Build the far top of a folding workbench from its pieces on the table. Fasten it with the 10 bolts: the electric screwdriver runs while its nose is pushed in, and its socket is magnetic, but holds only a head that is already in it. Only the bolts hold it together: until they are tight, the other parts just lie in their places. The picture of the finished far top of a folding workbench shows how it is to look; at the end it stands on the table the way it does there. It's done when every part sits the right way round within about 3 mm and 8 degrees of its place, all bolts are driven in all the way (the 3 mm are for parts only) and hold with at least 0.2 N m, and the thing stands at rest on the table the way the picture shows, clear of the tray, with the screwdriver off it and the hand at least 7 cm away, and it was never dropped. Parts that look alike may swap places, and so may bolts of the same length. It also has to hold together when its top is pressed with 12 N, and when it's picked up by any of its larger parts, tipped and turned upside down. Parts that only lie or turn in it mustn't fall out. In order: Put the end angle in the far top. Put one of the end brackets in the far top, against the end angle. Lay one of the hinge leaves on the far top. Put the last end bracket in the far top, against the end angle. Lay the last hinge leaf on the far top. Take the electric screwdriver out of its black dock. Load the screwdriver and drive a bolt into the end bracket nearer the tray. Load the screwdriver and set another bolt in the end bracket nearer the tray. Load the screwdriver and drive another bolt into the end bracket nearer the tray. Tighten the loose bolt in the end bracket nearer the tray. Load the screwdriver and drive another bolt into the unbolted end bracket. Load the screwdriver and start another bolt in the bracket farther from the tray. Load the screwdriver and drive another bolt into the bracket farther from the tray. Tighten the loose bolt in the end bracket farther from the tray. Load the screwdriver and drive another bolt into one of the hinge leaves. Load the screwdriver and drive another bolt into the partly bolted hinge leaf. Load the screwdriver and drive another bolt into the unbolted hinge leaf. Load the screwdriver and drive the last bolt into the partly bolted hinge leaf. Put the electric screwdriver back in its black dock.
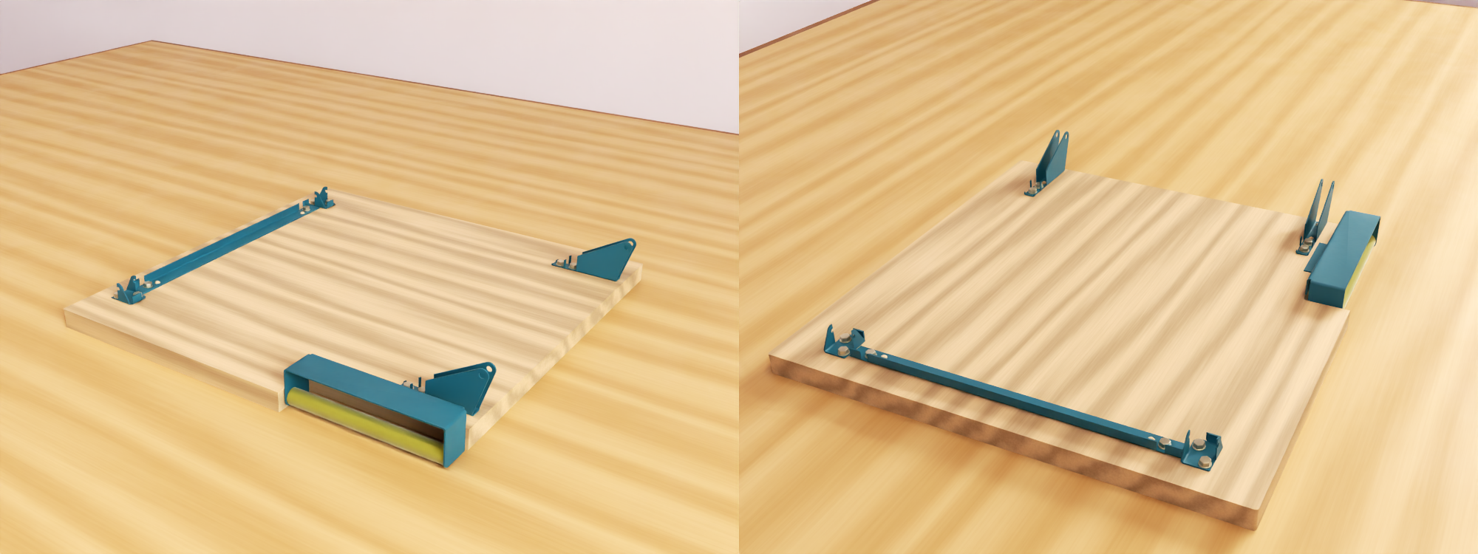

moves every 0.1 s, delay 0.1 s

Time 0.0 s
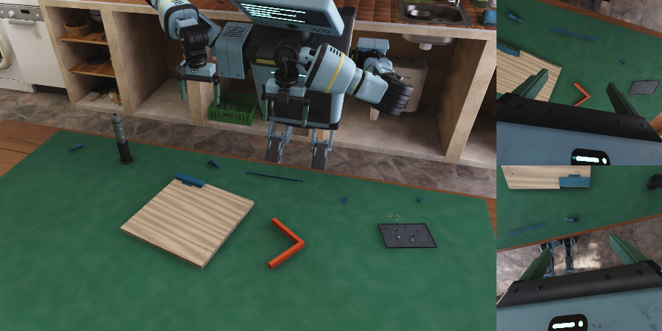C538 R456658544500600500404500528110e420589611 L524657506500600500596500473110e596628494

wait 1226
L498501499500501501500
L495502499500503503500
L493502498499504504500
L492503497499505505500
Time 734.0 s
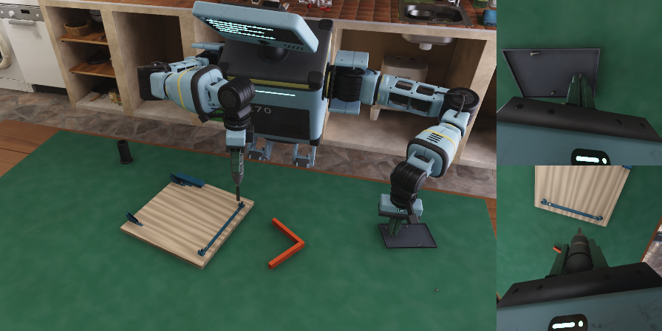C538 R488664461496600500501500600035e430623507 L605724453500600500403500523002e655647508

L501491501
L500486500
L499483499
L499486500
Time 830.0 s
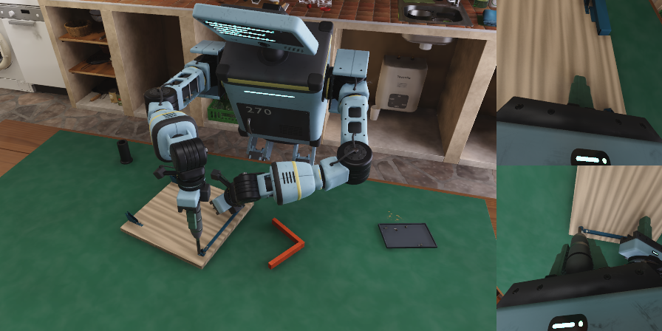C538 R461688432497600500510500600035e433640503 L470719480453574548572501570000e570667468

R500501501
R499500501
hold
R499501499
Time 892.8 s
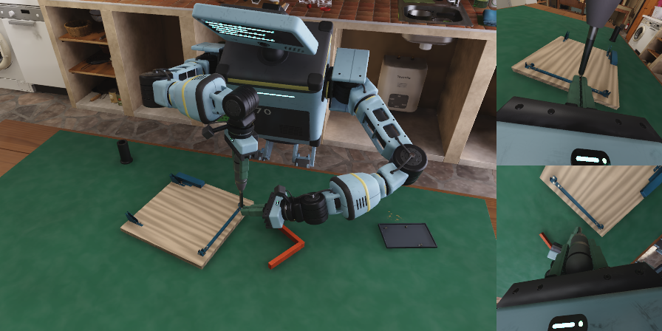C538 R491670460497600499457500590035e432628506 L492705460408528526527502596002e612676476

R501499500500497500500
R500499500500505499500
R499500500500508499500
R499500500500508500500
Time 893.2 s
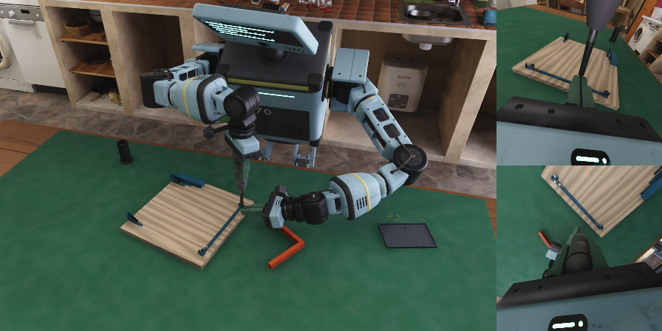C538 R491670460497600499457500590035e432628506 L492705460407528526527502596002e612676476

R500499500500503500500
R500499500500496500500 L500500500
R500499500500495500500
hold
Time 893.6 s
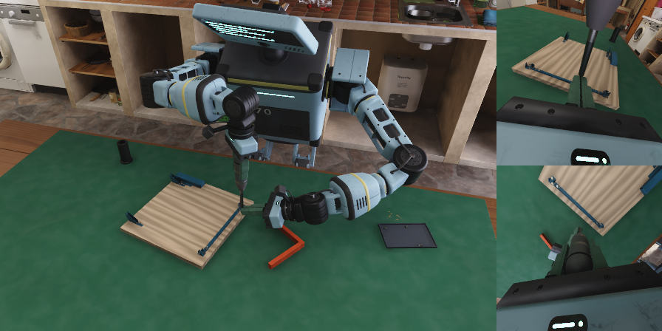C538 R491670460497600499459500591035e432628506 L492705460407528526527502596001e612676476

hold
hold
Re501510497
hold
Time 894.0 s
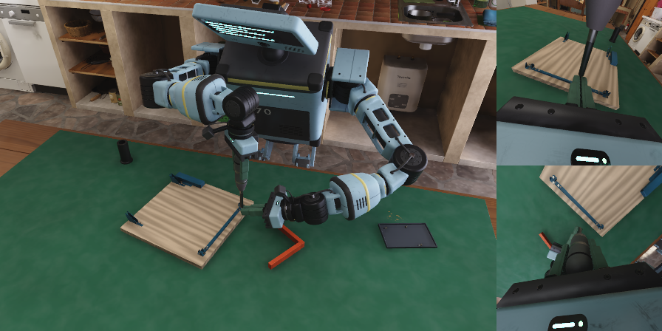C538 R491670460497600499457499590035e432628506 L491705460407528526527502596001e612676476

R500500500
hold
hold
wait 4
L500500500500500500515
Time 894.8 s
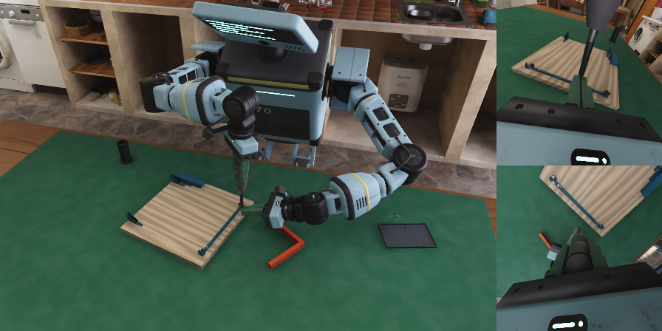C538 R491670460497600499457499590035e432631505 L492706460407528526527502596001e612675476

L500500500500500500508
hold
hold
hold
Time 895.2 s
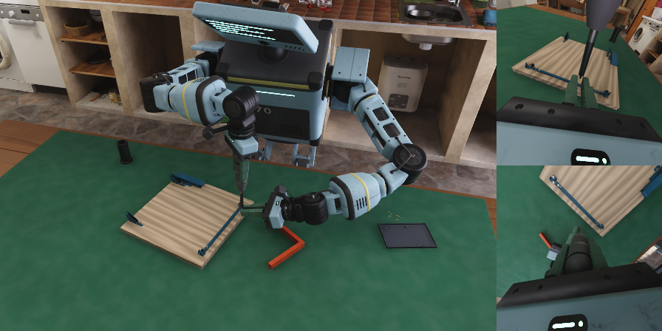C538 R491670460497600499457499590035e432631505 L492706460407528526527502596009e612675476

hold
R500496500
R499493501e500492502
R500490501
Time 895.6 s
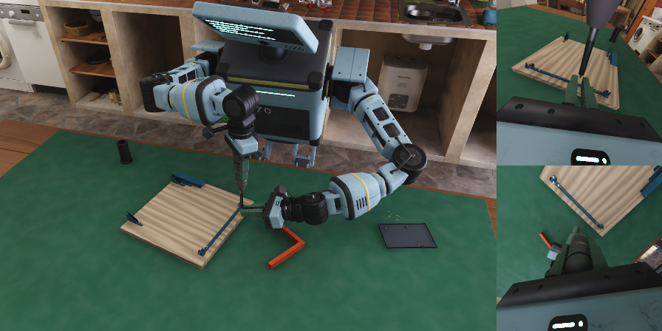C538 R491670460497600499457499590035e432631505 L491705460407528526527502596009e612675476

R500490500e501488502
R500491500
hold
hold
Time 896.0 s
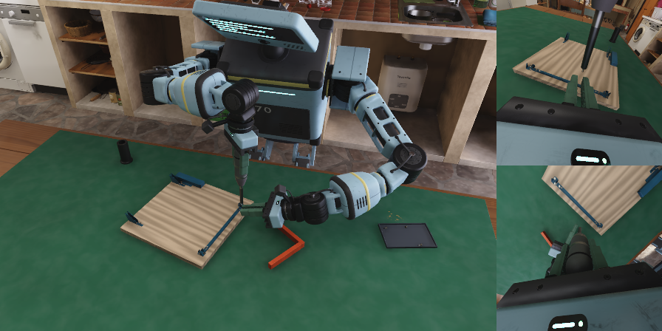C538 R491666460497600499457500590035e432626506 L492705460407528526527502596009e612675476

hold
hold
hold
hold
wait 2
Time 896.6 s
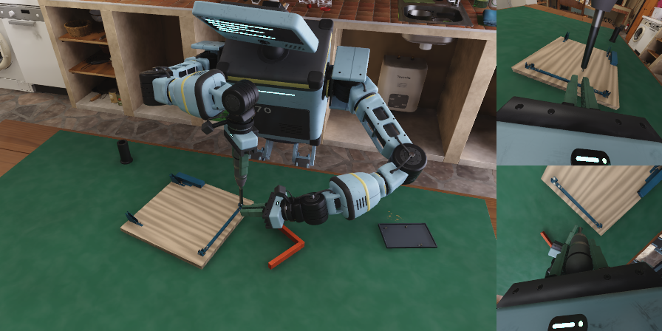C538 R491667460497600499457499590035e432626506 L491706460407528526527502596009e612675476

hold
hold
hold
hold
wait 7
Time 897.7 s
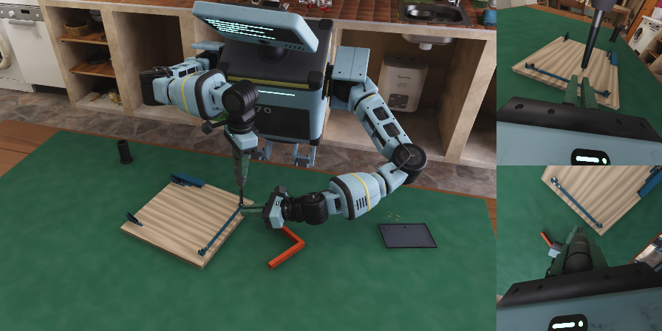C538 R491667460497600499457499590035e432626506 L492706460407528526527502596009e612675476

hold
hold
hold
hold
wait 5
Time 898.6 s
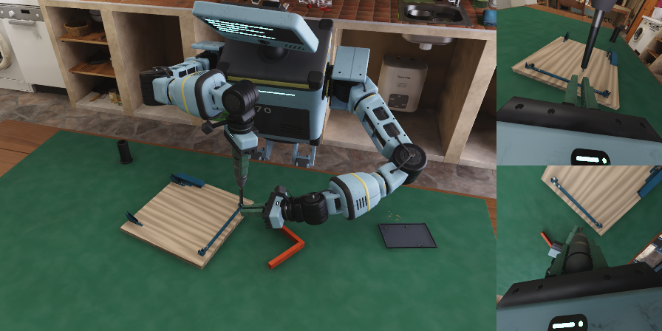C538 R491667460497600499457499590035e432626506 L491706460407528526527502596009e612675476

hold
hold
hold
hold
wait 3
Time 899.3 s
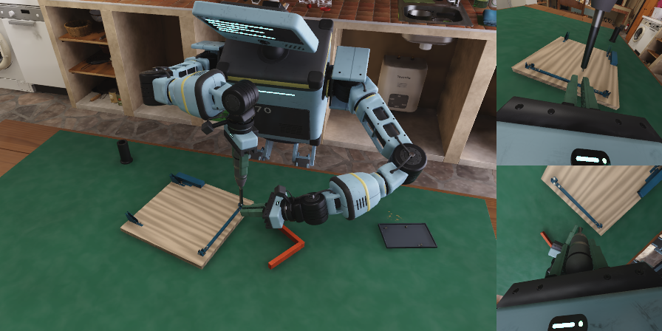C538 R491667460497600499457499590035e432626506 L491706460407528526527502596009e612675476

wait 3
B499499500
B496494500
B489486500
B483479499
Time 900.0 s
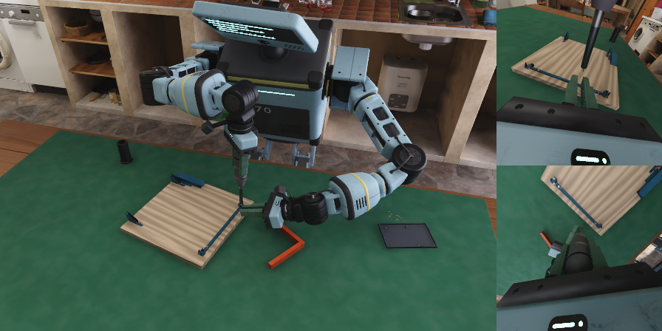C538 R491667461497600499457499590035e431626507 L491706461407528526527502596009e611675477

B480475499
B481475499
B484479500
B490488500
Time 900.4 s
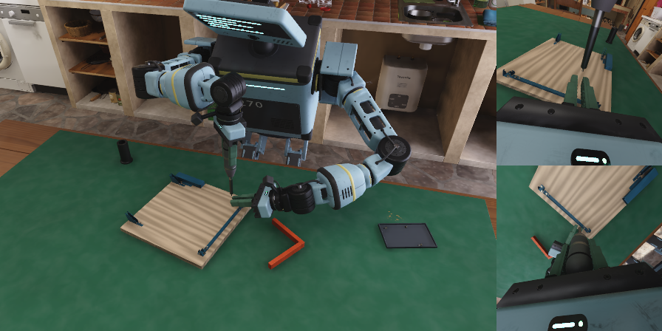C538 R482666472497600499457500590035e423626518 L483705472408528526528502596009e603675487

hold
hold
hold
hold
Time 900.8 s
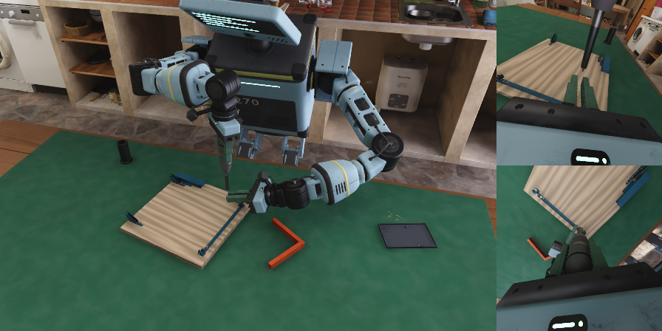C538 R480667475497600499457499590035e421626521 L481706475407528526528502596009e601675491

hold
hold
hold
hold
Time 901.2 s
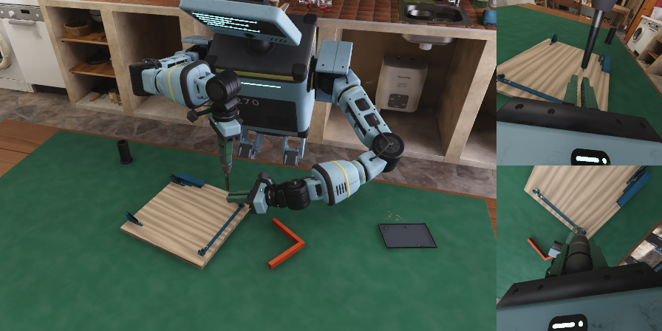C538 R480667475497600499457499590035e421626521 L481705475408528526528502596009e601675491

R500499500
hold
hold
hold
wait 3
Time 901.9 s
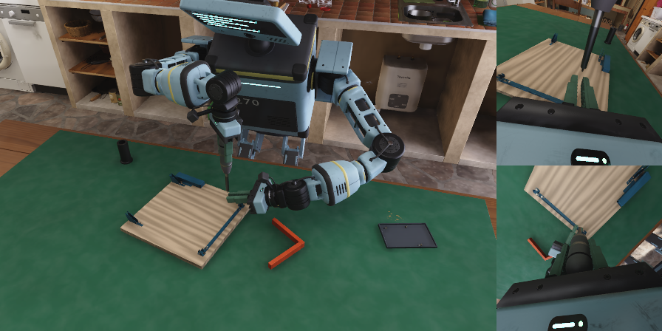C538 R480667475497600499457499590035e421626521 L481706475408528526528502596009e601675491

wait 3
R498499500 L498500500500500499492
R493499500500501500500 L494501500499500498500
R486500498500503500500 L488503499498500495500
R478502496500505500500 L479505499498500491500
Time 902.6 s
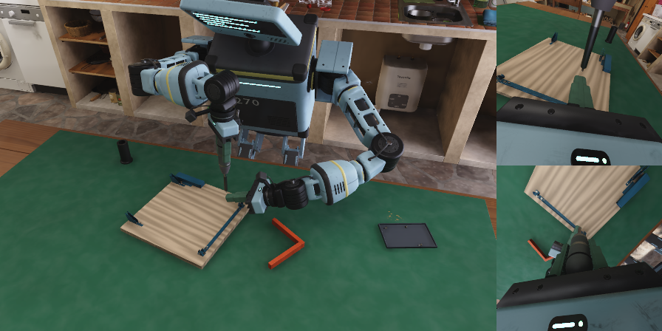C538 R478667475497600499458499591035e420626521 L479706475408530526528503596000e600674490

R470504494500507500500 L470507500497500487500
R461505493500509500500 L463510500496500483500
R455506494500510500500 L459510499495499481500
R454508494500510500500 L461509498495499481500
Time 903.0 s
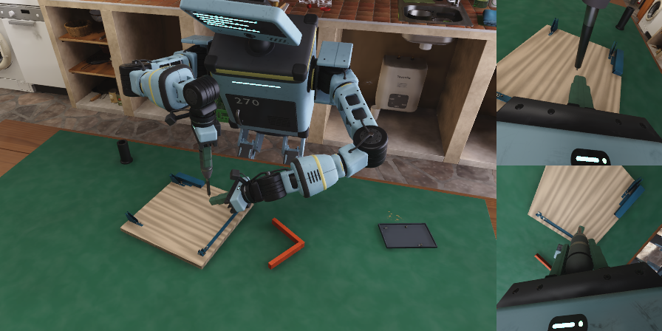C538 R463669472497600500469499595035e412628524 L465710474417550524528501596000e585664482

R454508493500510500500 L465508499495499482500
R455506492500511500500 L471507499496499484500e447468502
R455504491500511500500 L478508499497500488500
R454503491499510500500 L486510499498500493500
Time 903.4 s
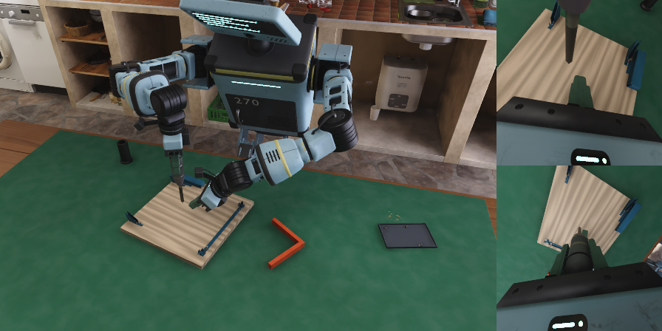C538 R443673468497600500485499599035e402631530 L450713474432571519527500596000e560648480

R453504492499510500500 L493511499498500497500
R452505492500510500500 L497510500499500499500
R455507492500510500500 L500508500
R461508493500508500500 L500505500
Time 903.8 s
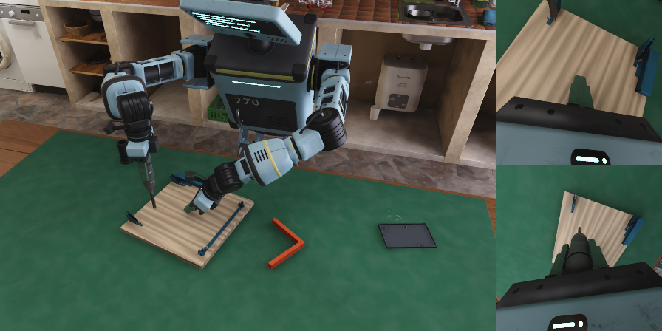C538 R422675464498600500501500600035e395633534 L447718473436574518527500596000e552648481

R471507495500506501500 L500503500
R481507497500505501500 L500502500
R490507498 L500502500
R497507499 L500502500
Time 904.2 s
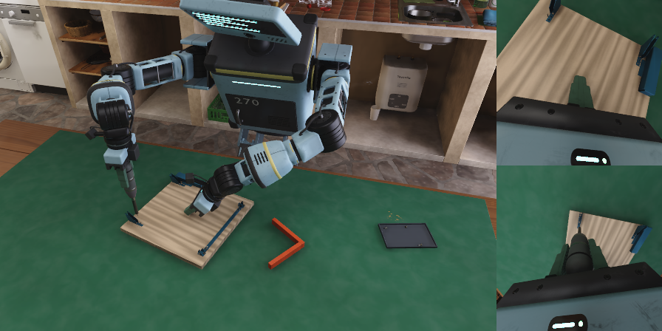C538 R410679462497600501510500600035e393636536 L447719473436574518528500596000e551649481

R500505499 L500502500
R501502500 L501502500
R501500500 L501503500
hold
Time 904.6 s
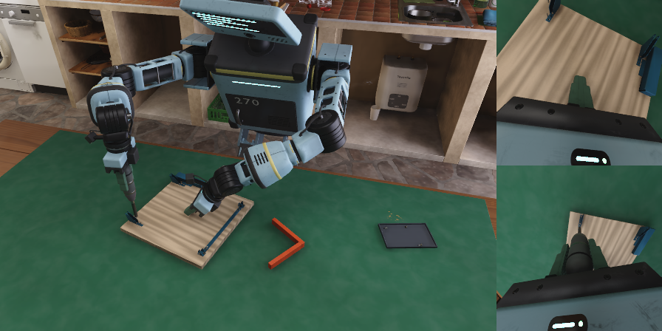C538 R410681462497600501510500600035e393637536 L447719473435574518527500596000e551650481

hold
hold
hold
hold
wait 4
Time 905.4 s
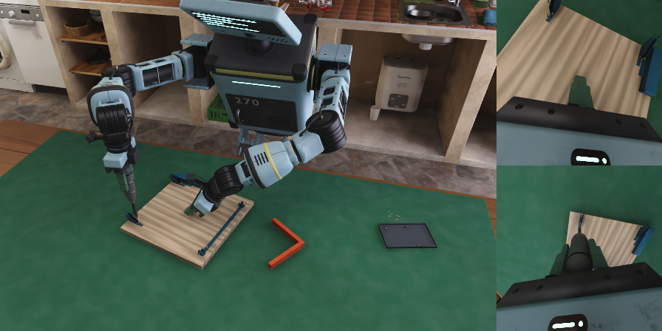C538 R410681462497600501510500600035e393637536 L447719473435574518527500596000e552650481

hold
hold
hold
hold
hold
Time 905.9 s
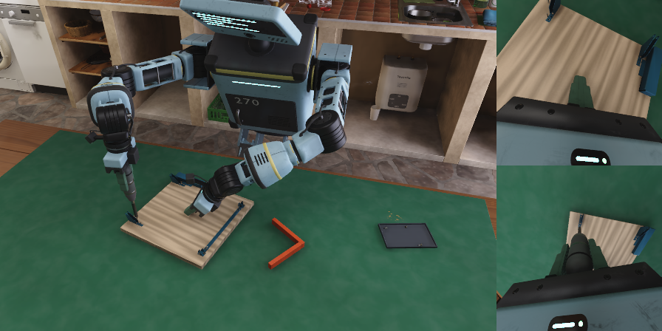C538 R410681462497600501510500600035e393637536 L447719473435574518527500596000e552650481

hold
hold
hold
hold
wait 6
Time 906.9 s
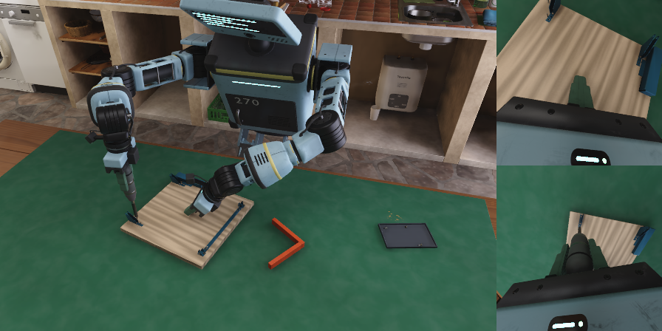C538 R410681462497600501510500600035e393637536 L447719473435574518527500596000e552650481

hold
hold
hold
hold
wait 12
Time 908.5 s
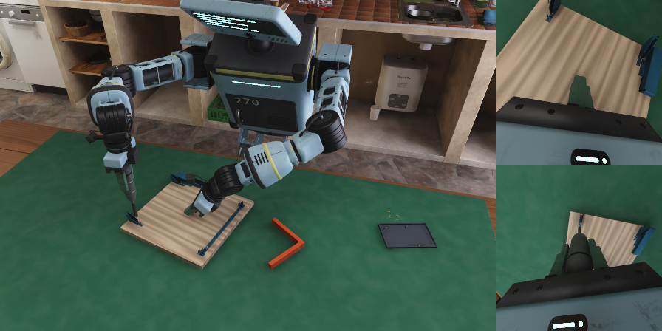C538 R410681462497600501510500600035e393637536 L447719473435574518527500596000e552650481

hold
hold
hold
hold
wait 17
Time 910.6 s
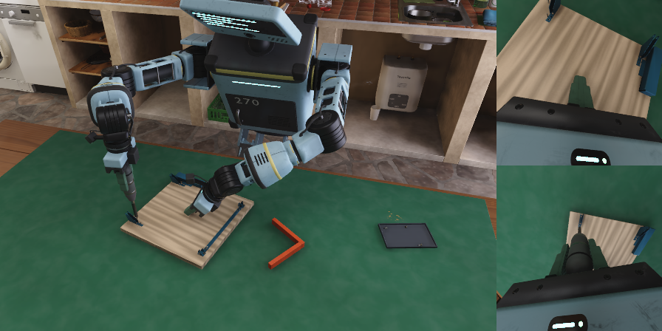C538 R410681462497600501510500600035e393637536 L447719473435574518527500596000e552650481

hold
hold
hold
hold
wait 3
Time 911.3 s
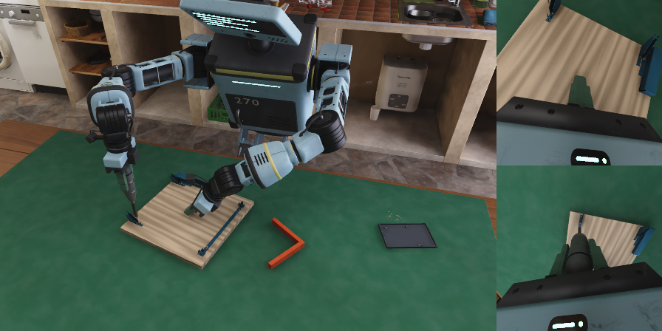C538 R410681462497600501510500600035e393637536 L447719473435574518527500596000e552650481

hold
hold
hold
hold
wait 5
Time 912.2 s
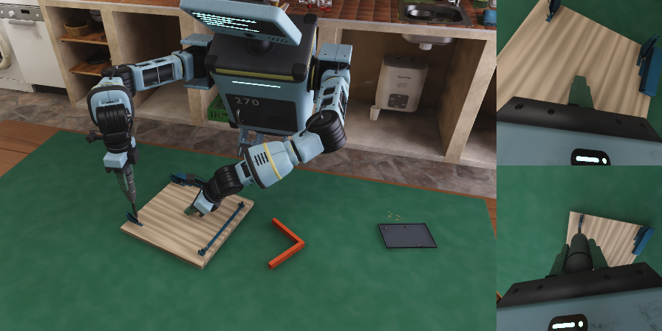C538 R410681462497600501510500600035e393637536 L447719473435574518527500596000e552650481

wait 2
R500500500
R500502500
R500505500
R501507500
R501508499
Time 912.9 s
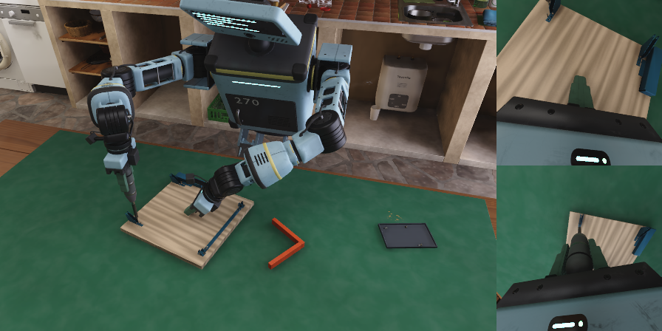C538 R410683462497600501510500600035e393637536 L447719473435574518527500596000e552650481

R500508499
R500507500
R500506500
R500504500
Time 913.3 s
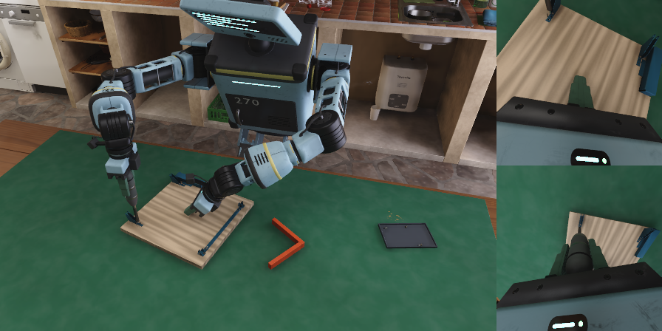C538 R410686462497600501510500600035e393639536 L447719473435574518527500596000e552650481

R500502500
hold
hold
hold
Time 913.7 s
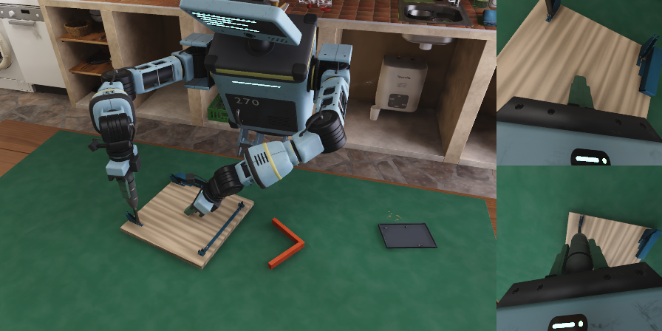C538 R410688462497600501510500600035e393640536 L447719473435574518527500596000e552650481

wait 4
R500499499
hold
R500500500
R499501500
hold
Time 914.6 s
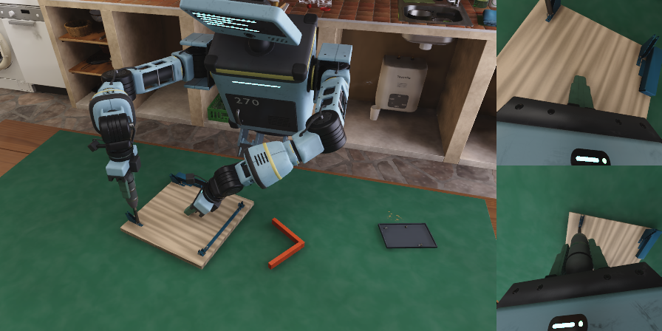C538 R410688462497600501510500600035e393640536 L447719473435574518527500596000e552650481

hold
R500500499
hold
R501501499
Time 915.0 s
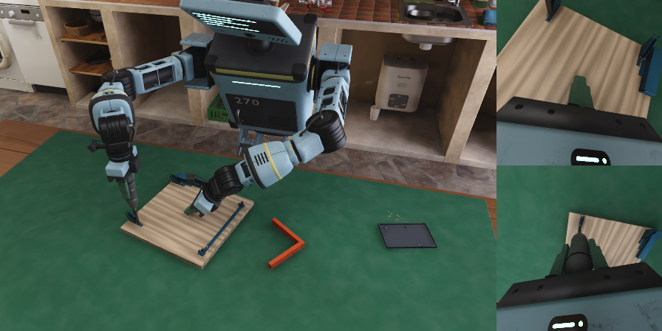C538 R410688462497600501510499600035e393640536 L447719473435574518527500596000e552650481

R501501500
hold
hold
R499501500
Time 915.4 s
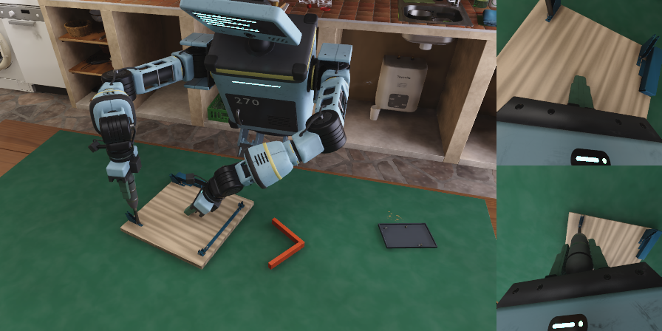C538 R410689462497600501510499600035e393640536 L447719473435574518527500596000e552650481

hold
hold
R500500499
hold
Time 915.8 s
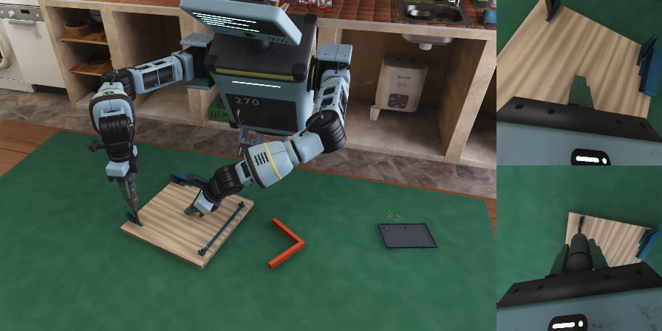C538 R410689462497600501510500600035e392640536 L447719473435574518527501596000e552650481

hold
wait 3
Re499511500
hold
hold
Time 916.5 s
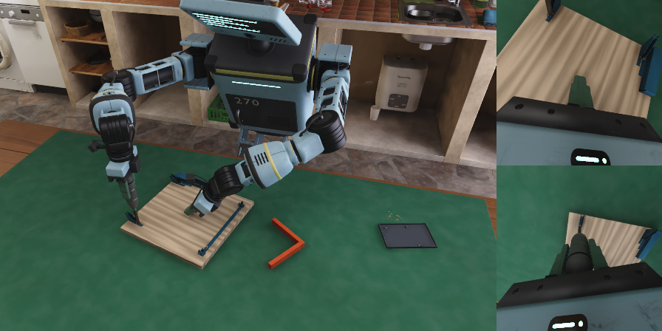C538 R410689462497600501510499600035e393642536 L447719473435574518527500596000e552650481

hold
R500502500
R500503500
R500504499
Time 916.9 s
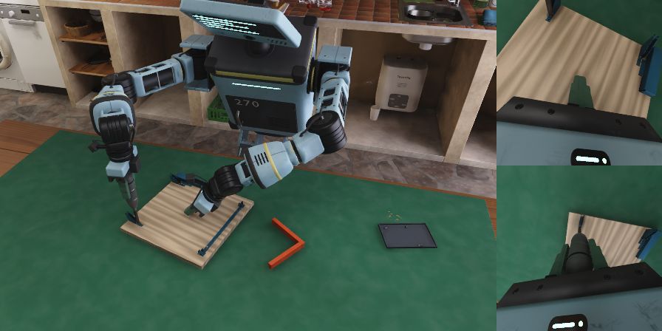C538 R410689462497600501510499600035e393643536 L447719473435574518527500596000e552650481

R500504499
R500504499
hold
R499504500
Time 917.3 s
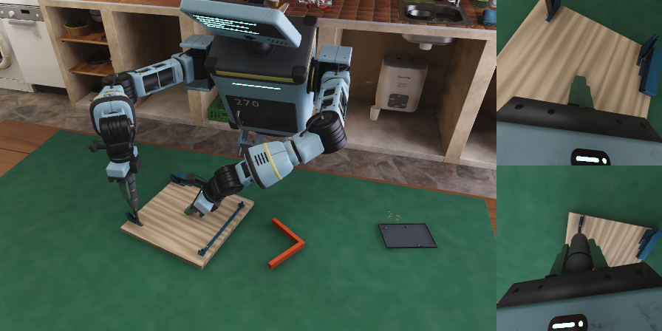C538 R410689462497600501510499600035e393643536 L447719473435574518527500596000e552650481

hold
R500505499
hold
R500504499
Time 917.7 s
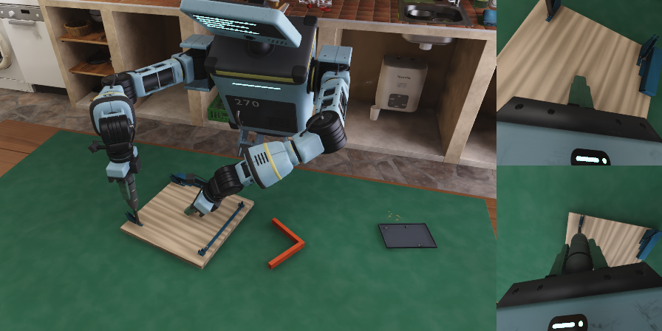C538 R410689462497600501510499600035e393643536 L447719473435574518527501596000e552650481

hold
hold
R499504500
R499505500
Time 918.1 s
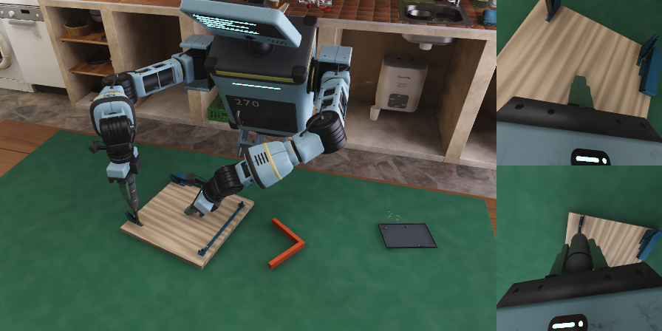C538 R410689462497600501510499600035e393643536 L447719473435574518527501596000e552650481

hold
R500504499
hold
hold
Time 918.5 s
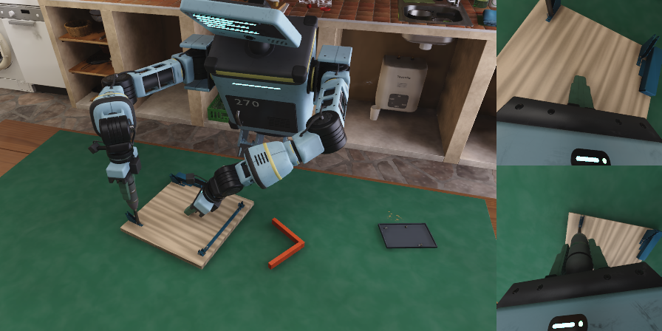C538 R410690462497600501510500600035e392644536 L447719473435574518527501596000e552650481

R500505499
hold
hold
hold
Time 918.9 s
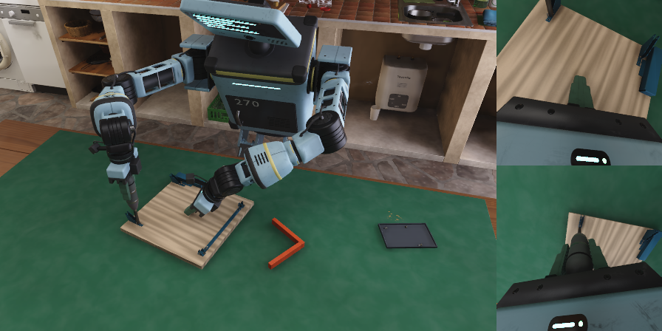C538 R410690462497600501510499600035e393644536 L447719473435574518527501596000e552650481

hold
hold
R499505500
hold
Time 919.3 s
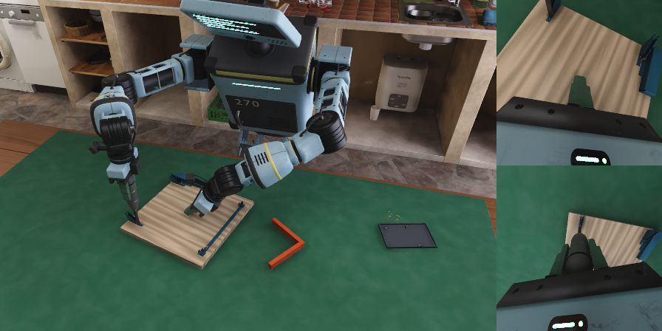C538 R410690462497600501510499600035e392644536 L447719473435574518527501596000e552650481

hold
hold
R500504499500501500500
hold
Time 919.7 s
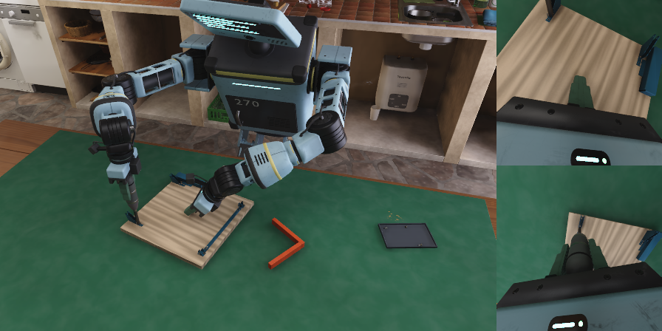C538 R410690462497600501509500600035e392644536 L447719473435574518527501596000e552650481

hold
hold
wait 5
R500502499
R499499499
